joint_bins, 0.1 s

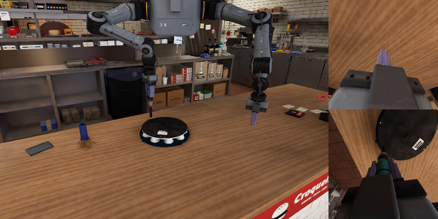R joints 76 34 -115 121 -66 -26 50, 298 -148 224, 0 0 -100, 84 55 0, 36. L joints 76 40 -122 63 -48 7 92, 520 399 148, 0 0 -100, -46 -89 0, 0. Torso joints 619. Base. Camera 1440 -32 597, -92 -2 -38, -3 100 0

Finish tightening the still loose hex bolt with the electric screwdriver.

128 130 128 127 130 128 124 2 128 128 128 128 128 128 128 0 128 128 128 128
